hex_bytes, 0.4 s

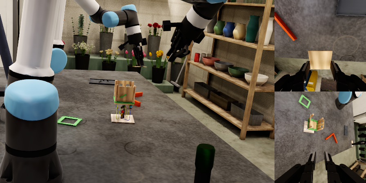R 141 159 1143, -36 81 47, -15 -55 82, 23. L 45 299 1700, 31 94 -12, -17 18 97, 54. Camera 439, 3 26 97, 100 -10 0

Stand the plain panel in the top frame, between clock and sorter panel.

6A1A099875FA855426C8080B39C7499DD754AEB678
